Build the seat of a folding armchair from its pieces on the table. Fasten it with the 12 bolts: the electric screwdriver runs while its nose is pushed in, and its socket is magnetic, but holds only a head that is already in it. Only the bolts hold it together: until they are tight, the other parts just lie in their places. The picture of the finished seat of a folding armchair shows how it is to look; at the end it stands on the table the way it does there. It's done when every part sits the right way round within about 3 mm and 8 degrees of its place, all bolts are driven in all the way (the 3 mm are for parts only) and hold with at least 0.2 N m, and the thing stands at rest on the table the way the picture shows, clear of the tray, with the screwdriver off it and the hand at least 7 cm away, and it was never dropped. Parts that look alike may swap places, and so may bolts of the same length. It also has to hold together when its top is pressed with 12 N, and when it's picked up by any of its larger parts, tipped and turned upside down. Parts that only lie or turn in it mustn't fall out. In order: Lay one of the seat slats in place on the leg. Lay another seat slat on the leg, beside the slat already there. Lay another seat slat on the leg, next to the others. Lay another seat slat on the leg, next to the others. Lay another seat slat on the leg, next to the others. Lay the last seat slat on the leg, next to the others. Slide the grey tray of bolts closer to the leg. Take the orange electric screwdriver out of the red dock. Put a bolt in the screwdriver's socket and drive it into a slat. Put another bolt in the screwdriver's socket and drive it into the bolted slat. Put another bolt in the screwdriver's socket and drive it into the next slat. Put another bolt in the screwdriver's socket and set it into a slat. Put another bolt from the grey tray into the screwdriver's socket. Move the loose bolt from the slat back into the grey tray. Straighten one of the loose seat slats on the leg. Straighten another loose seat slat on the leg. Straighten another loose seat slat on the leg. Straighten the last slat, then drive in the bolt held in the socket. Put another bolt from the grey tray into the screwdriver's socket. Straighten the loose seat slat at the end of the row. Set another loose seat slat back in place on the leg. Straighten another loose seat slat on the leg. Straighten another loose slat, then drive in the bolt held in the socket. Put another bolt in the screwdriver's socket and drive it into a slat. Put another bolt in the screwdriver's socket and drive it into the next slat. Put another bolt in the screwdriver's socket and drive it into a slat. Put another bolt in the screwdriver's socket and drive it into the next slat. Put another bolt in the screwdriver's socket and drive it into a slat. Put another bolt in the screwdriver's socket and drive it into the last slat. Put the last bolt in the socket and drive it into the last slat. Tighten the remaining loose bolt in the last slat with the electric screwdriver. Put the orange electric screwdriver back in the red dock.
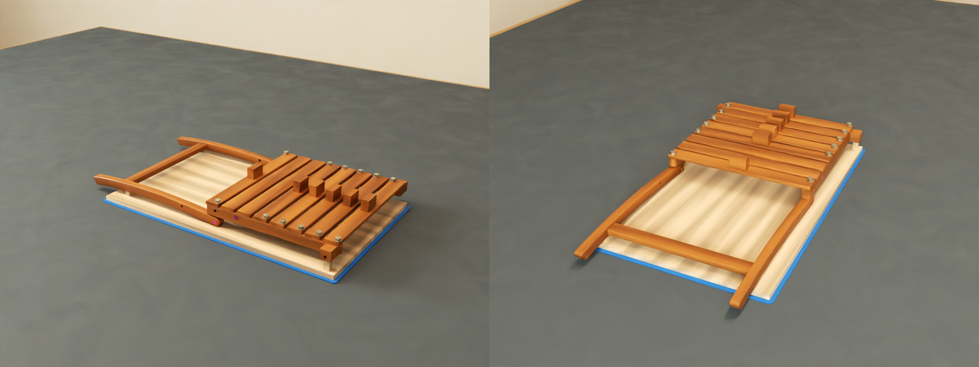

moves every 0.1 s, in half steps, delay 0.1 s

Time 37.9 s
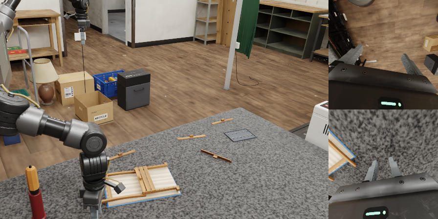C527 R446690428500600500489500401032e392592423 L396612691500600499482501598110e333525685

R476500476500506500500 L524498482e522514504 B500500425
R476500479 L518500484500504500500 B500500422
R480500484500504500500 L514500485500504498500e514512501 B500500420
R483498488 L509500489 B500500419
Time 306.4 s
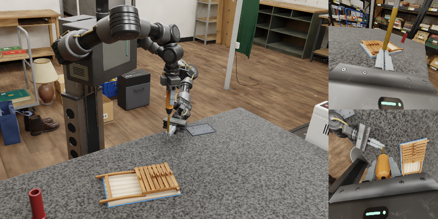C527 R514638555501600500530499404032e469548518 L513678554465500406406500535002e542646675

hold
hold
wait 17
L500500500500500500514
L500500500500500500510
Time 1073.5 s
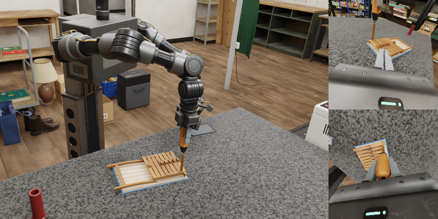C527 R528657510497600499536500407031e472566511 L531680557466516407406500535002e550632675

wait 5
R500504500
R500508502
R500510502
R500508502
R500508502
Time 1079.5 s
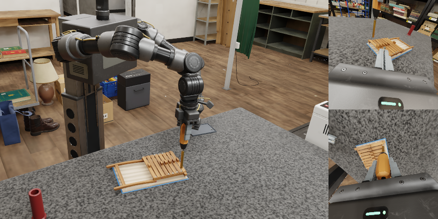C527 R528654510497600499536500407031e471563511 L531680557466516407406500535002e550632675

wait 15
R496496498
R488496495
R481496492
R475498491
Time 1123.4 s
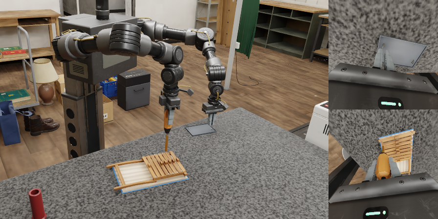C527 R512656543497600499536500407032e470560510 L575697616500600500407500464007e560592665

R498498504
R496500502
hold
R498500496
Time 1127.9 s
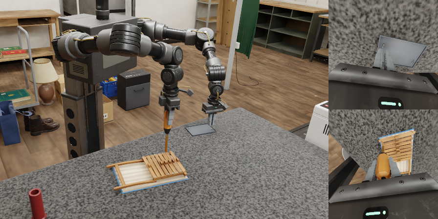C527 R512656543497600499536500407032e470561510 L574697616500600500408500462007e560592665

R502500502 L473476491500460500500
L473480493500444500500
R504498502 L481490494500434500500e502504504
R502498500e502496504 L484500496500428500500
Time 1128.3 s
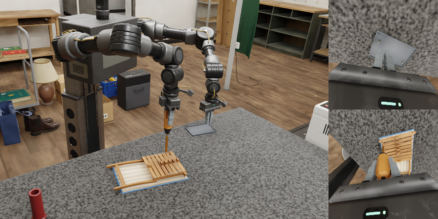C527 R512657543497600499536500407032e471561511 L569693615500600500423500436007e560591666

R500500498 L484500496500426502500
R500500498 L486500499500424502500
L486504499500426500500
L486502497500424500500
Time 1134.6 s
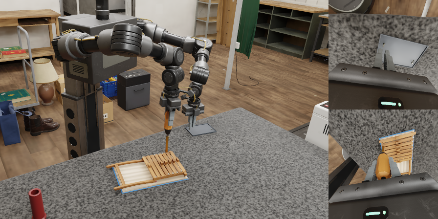C527 R513658543497600499536500407032e471561511 L547698609500600500592500539007e558606663

R502510500 L498522502
R502508500 L502516502
R500508502 L502512502
R500508500 L502508500
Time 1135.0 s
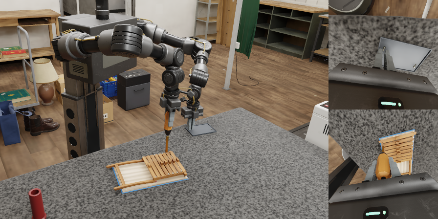C527 R513658543497600498536500407032e472562511 L547702610500600500592500539007e558608663

R500506498 L502504500
R500506498 L502502500
L502504500
R500506502
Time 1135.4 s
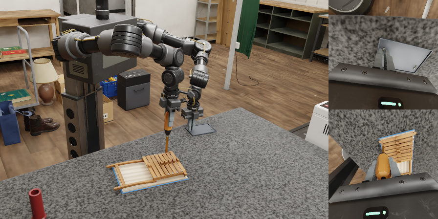C527 R513658543497600498536500407032e472562511 L547703610500600500592500539007e557608663

R498506502
hold
R500506500
R500506498
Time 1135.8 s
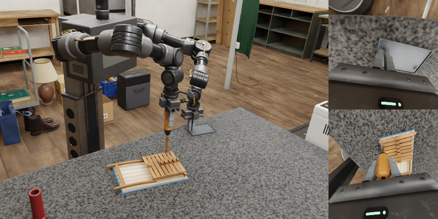C527 R513658544498600498536499407032e472562511 L547703610500600500592500539007e557609663

hold
hold
R500506500
hold
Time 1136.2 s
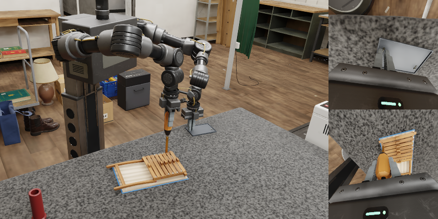C527 R513659543497600498536499407032e471562511 L547703610500600500592500539007e557609663

hold
hold
hold
hold
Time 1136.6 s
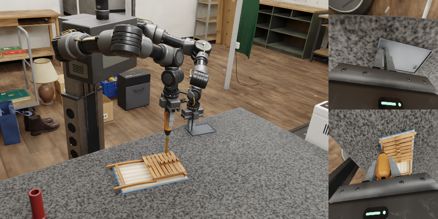C527 R513659544497600498536499407032e471562511 L547703610500600500592500539007e557609663

R498506498
hold
R500508500
hold
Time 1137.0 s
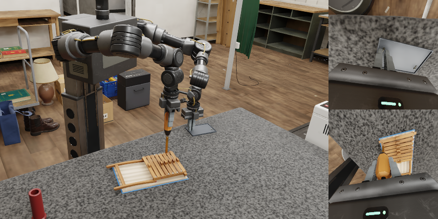C527 R513659543498600499536499407032e471562511 L547703610500600500592500539007e557609663

hold
hold
hold
hold
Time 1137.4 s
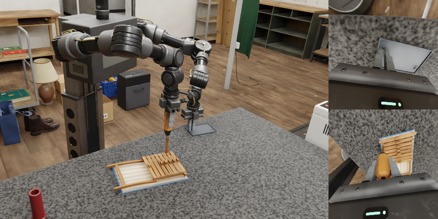C527 R513659544497600498536499407032e472562511 L547703610500600500592500539007e557609663

hold
hold
R500506500
hold
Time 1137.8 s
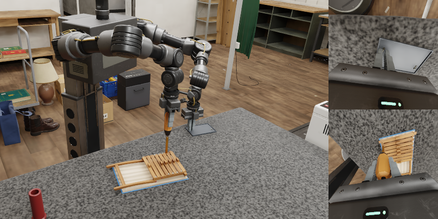C527 R513659543497600498536499407032e472562511 L547703610500600500592500539007e557609663

hold
hold
hold
R502506500
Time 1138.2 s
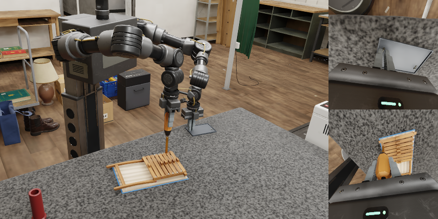C527 R513659543497600498536499407032e472562511 L547703610500600500592500539007e557609663

hold
hold
hold
R500506500
hold
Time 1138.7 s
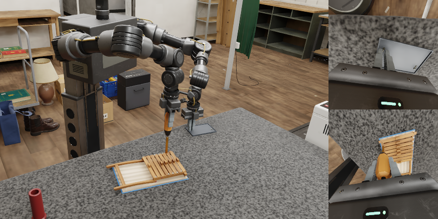C527 R513659544497600498536499407032e472562511 L547703610500600500592500539007e557609663

hold
hold
hold
hold
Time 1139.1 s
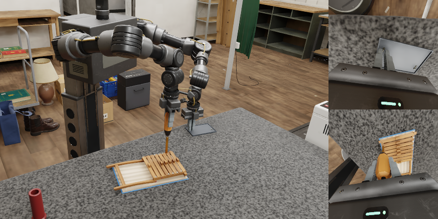C527 R513659543497600498536499407032e472562511 L547703610500600500592500539007e557609663

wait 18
R500504500
R500486500 L502502498
R500468500 L502502496
R500470500
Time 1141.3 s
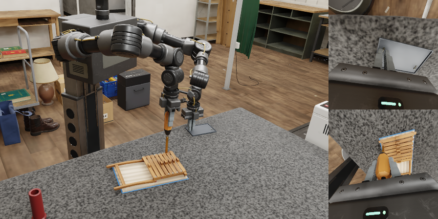C527 R513657543497600498536499407032e471561511 L547703610500600500592500539007e557609663

hold
hold
hold
hold
hold
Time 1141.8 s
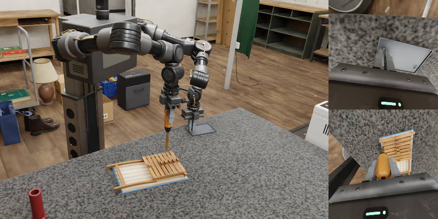C527 R513655543497600499536500407032e470559511 L547703610500600500592500539007e557609663

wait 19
R502492502 L500502500500500500497
R506480505
R511460509
R518438516
R526422521
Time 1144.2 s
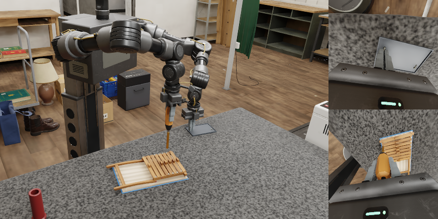C527 R514650545497600499536500407032e470555513 L547703610500600500592500539002e557609663

R534416525 L500502500500500500497
R534428522
R529450515
R525476511 L500502500500500500505
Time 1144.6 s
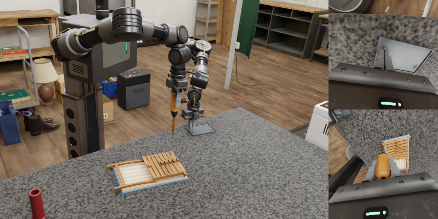C527 R520635549497600499536500407032e472547520 L547703610500600500592500539002e557609663

R529496515
R530506519
R528508521
R521504514
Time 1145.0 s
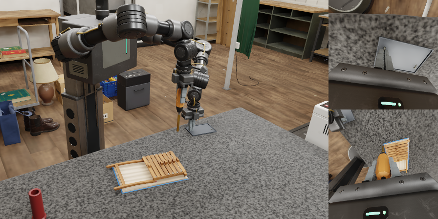C527 R526634552497600499536500407032e476548526 L547703610500600500592500539002e557609663

R509500507
hold
hold
hold
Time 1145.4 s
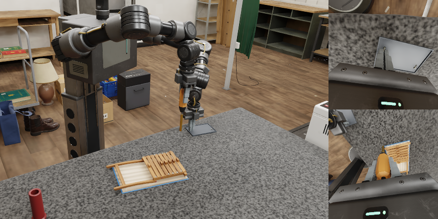C527 R528634554497600499536500407032e477548527 L547703610500600500592500539002e557609663

hold
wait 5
R504498504 L500494502
R507498513 L500480502
R510498519 L500466500500506500500e506470499
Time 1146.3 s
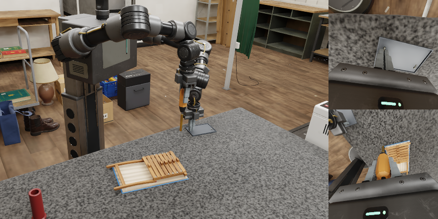C527 R529635555497600499536500407032e477548528 L547702610500600500592500539002e558608663

R512498523 L498458500502514502500
R508498519 L495462493506530503500e503448472
L493476487510548503500
L494486483512564501500
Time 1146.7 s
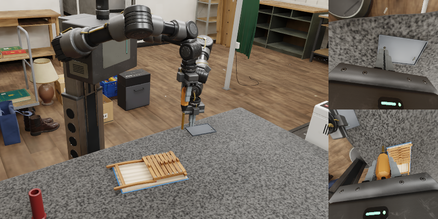C527 R530635558497600498536499407032e479549531 L547695609499600503598500520002e558599659

L494490481514570499500e484472440
R500498500 L494488481514574497500
L496488483514574497500
L495488485513574495500
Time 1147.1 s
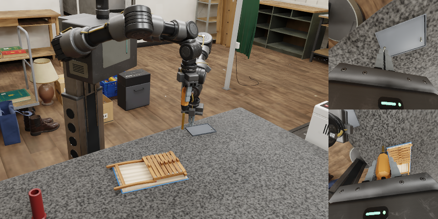C527 R530635558497600499536500407032e479549531 L546693605504599512596500470002e555594647

L498486484511572493500
L498486482511574491500
L498488482511574491500e478472456
L496490479509574489500
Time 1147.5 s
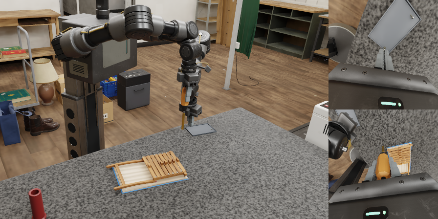C527 R530635558497600499536500407032e479549531 L545691601516598515569500427002e551589638

L498488478507574489500
L498490478505572488500
L498490478503572488500
L496490476503572486500
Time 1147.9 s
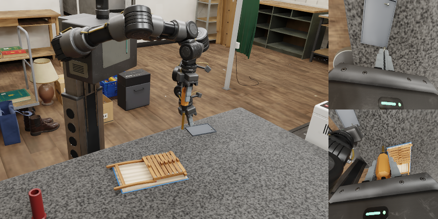C527 R530635558497600499536500407032e479549531 L545689597528596509530500405002e549586634

L495488471501574486500
L495486471499574486500
L495488471497574488500
L495488473495574487500
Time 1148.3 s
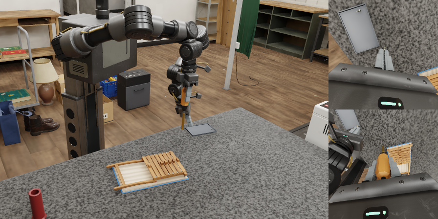C527 R530635558497600499536500407032e479549531 L544686591538592490473500404002e548582633

L493488473493572489500e526500545
L491488469489572487500
L489488465485572486500e537524574
Re497494506 L486490462482572484500e541542593
